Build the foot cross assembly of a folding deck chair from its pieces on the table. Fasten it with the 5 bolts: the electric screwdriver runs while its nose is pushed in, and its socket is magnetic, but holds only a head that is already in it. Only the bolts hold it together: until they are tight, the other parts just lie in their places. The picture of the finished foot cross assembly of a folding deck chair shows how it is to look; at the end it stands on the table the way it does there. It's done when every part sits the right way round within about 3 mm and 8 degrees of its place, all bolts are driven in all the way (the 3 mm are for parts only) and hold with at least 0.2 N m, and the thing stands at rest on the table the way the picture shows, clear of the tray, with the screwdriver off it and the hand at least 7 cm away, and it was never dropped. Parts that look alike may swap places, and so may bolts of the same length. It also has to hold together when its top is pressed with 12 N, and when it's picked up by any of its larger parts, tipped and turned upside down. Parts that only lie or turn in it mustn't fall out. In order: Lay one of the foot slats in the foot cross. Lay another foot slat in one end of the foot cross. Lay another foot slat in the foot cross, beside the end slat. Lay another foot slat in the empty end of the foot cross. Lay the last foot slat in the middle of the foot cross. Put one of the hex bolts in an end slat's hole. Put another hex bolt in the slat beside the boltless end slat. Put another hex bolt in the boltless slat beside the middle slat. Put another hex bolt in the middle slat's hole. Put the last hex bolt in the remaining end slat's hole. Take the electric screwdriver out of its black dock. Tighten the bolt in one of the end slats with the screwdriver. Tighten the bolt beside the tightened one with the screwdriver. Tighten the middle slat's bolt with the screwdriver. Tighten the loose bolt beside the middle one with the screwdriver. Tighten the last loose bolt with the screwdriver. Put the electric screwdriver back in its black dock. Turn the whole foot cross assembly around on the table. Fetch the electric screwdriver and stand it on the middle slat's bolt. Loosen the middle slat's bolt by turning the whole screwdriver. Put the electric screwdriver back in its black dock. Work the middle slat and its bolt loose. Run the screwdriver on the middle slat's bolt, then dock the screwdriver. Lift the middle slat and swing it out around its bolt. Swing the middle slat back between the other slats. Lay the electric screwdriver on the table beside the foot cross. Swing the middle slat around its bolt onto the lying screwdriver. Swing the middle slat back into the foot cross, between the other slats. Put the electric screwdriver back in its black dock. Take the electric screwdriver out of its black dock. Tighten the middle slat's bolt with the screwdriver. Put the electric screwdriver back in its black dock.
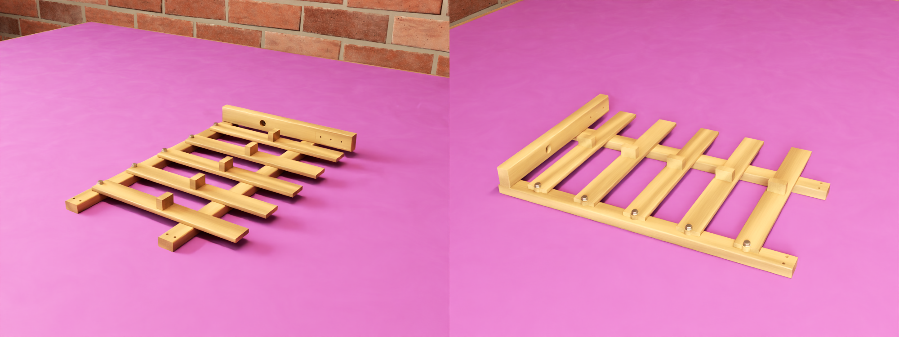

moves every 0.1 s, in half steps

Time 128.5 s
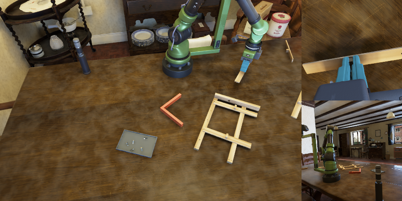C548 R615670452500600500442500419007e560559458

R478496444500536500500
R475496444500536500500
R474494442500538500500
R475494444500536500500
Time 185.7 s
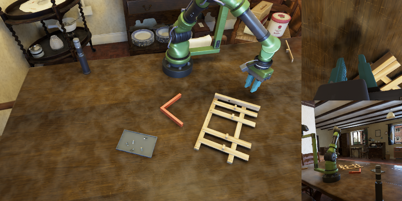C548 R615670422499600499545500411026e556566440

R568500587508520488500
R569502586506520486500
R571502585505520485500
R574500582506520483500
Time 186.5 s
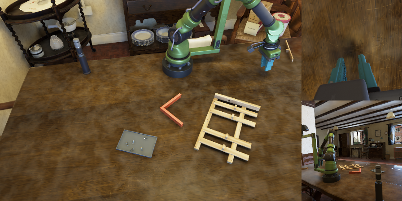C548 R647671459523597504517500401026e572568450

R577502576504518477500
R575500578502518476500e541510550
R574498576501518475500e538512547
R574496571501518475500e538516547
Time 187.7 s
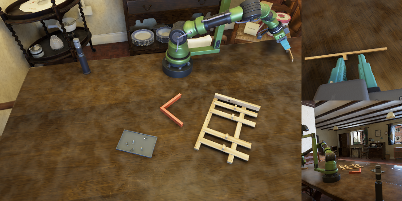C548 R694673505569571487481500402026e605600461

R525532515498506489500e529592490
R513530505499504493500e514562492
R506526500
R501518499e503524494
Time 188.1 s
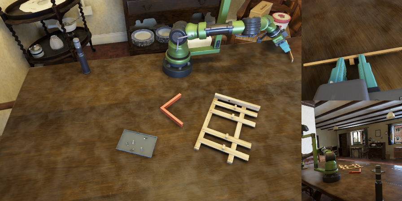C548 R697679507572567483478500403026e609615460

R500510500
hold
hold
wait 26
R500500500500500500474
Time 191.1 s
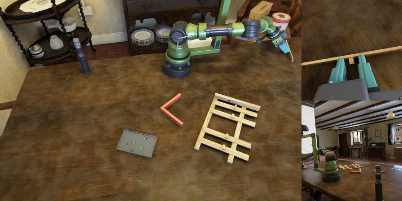C548 R697681507572567484478500403026e609617459

hold
hold
hold
hold
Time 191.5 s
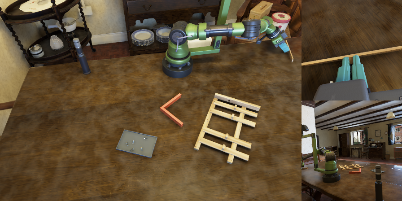C548 R697681507572567484478500403007e609617459

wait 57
R500498500
R499492499
R493476493501502501500e496490490
R486458483501506504500
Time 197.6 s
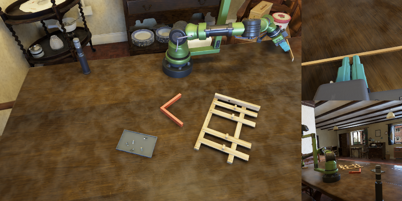C548 R696677506572568483476500403007e609615458

R474450469502512511500
R459450453505518517500
R445460441506522521500
R439474431509524524500
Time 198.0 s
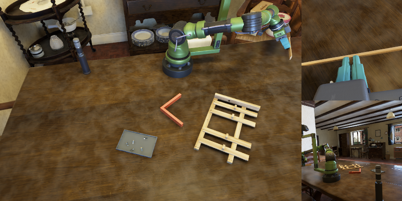C548 R686667495559577477463500407007e604605452

R435486427511526523500e469476449
R435496424512528524500
R433504425512528524500
R432504427513528523500
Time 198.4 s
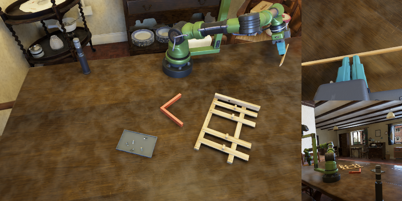C548 R672666478540588474445500417007e597600441

R432504430515528522500e459496445
R435506430516526523500
R436506431518526522500
R437502430518528519500
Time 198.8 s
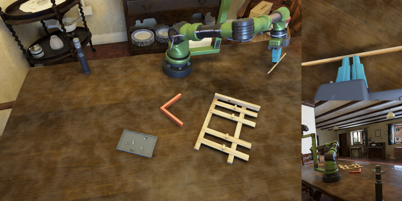C548 R657667463520596480429501430007e587599429

R436502428519528518500e445506447
R437504430521526519500
R437506430522526518500
R436504431522528515500e435514454
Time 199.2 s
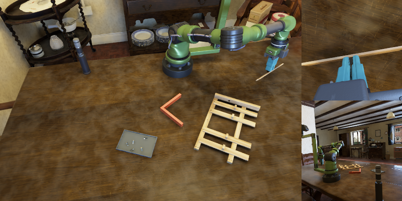C548 R643667447505600494416501446007e574601417

R436502434521528513500
R437498436522526512500
R437498436522526512500e430516466
R440500436524526511500
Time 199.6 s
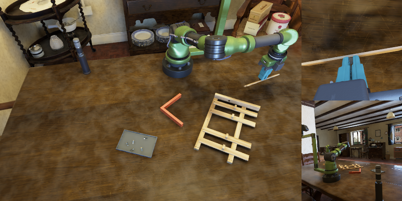C548 R629667433496599511407501464007e558604408

R441500437525526509500
R441498437524526508500
R443498439525526507500e437520485
R444498437525526507500
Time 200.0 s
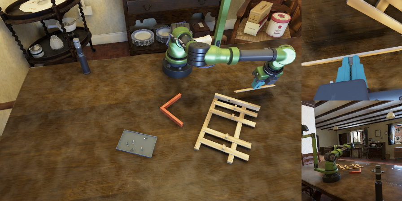C548 R617667419496595531401501484007e543608404

R444496434525526504500
R444496434524526502500e445520494
R444498434525526501500
R443498433525526501500
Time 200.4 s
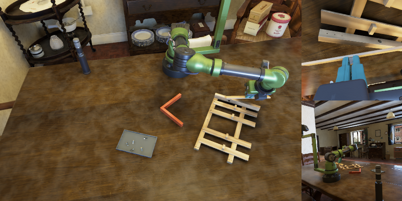C548 R604666404503587550400501505007e531612402

R444496432527526500500
R447494434526526498500
R448496436524526497500e472522499
R450500435524526494500
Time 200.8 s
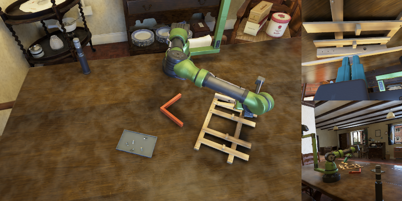C548 R592665390517575564403500525007e523616402

R450510435523526492500
R451522436521524494500
R461532446519520494500
R472536461514516495500
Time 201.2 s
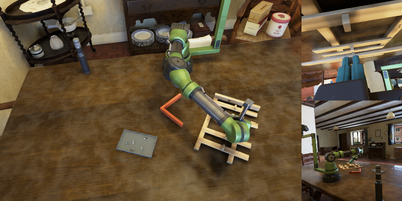C548 R583670377532563571409500541007e523622401

R481534477510510496500
R489528488
R496520496500502500500
R499512499
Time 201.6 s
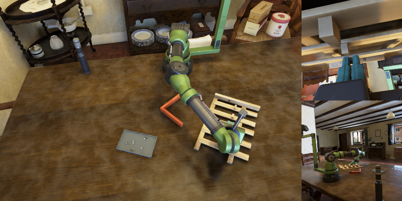C548 R580676374536560571411500545007e524627401

hold
hold
hold
R501500499
hold
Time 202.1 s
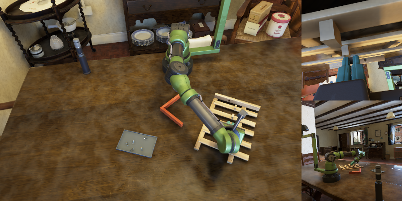C548 R581676374536560571411500545007e524627401

R500500500
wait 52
R500502500
R500504500
R499506499
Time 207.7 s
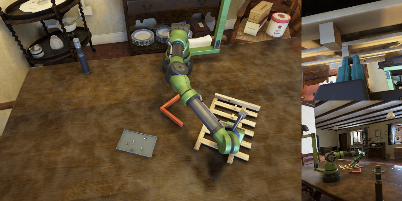C548 R580677374536560571411500545007e524628401

R499508499
R500510500
R500510500
R500508500
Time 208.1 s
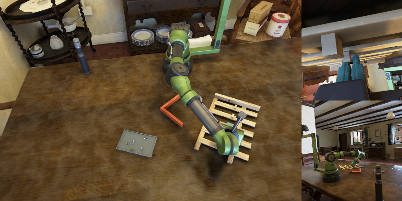C548 R581678374536560572411500545007e525629401

hold
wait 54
R500506500499500501519
hold
hold
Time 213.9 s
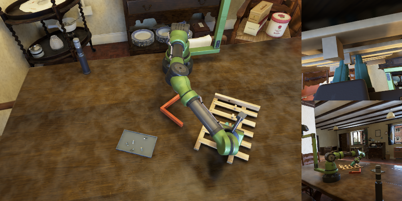C548 R581678374536560571411500545023e525629401

hold
R499502501
hold
hold
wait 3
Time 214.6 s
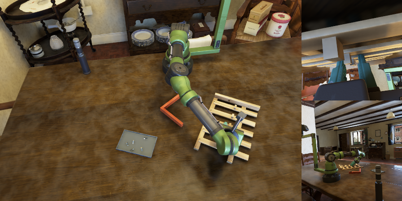C548 R580679374536560571411500545026e525629401

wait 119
R500496500
R499488501e496502501
R490472498501504499500
R475460496501510499500
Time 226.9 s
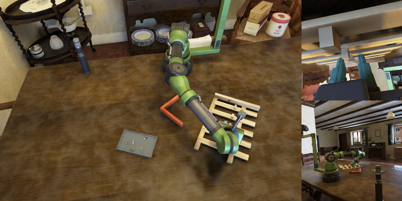C548 R579676374537560571411500546026e523628401

R455454496501516499500
R434458496501524499485
R418470494503530497500
R408482493503532497500e407500541
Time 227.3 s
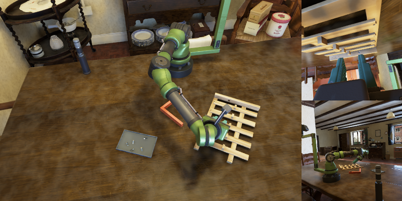C548 R566667373549559564420500561026e505624406

R405490492503532497500
R405494492504532499500
R406492490506534497500e432506547
R404494488503534497500
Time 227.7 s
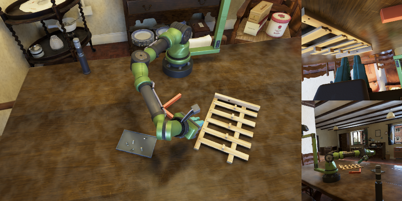C548 R547665371563557553436500577011e488624416

R406496490502532496500
R407496488502532496500e453506544
R410496488502532496500
R415498489503530497500
